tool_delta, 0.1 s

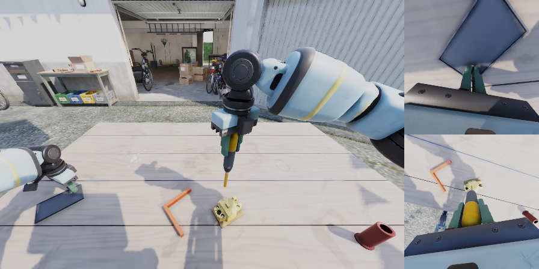R 81 249 297, 0 100 0, 88 0 48, 31. L -576 540 363, 0 100 0, -94 0 35, 4. Base. Camera 555, 0 56 83, 100 0 0

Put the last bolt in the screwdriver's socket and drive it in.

R500500499500500500470 L500500500500500500496 B500500500
